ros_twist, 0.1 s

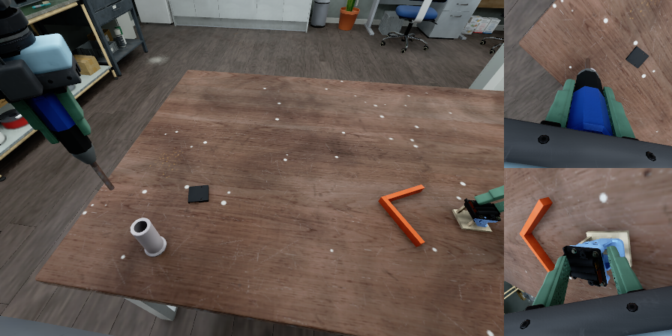R 567 -494 819, 0 57 -82, 0 -82 -57, 47. L 441 330 1047, 0 0 -100, 58 -81 0, 33. Base. Head 8 48. Camera 206 11 1267, 66 9 -74, 14 -99 0

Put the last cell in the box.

right_twist: {linear: {x: 0.000, y: 0.011, z: -0.010}, angular: {x: 0.00, y: 0.00, z: 0.00}}
right_gripper: {position: 0.047}
left_twist: {linear: {x: 0.000, y: 0.000, z: 0.000}, angular: {x: 0.00, y: 0.00, z: 0.00}}
left_gripper: {position: 0.000}
cmd_vel: {linear: {x: 0.000, y: 0.000}, angular: {z: 0.00}}
head: {pan: 0.00, tilt: 0.00}
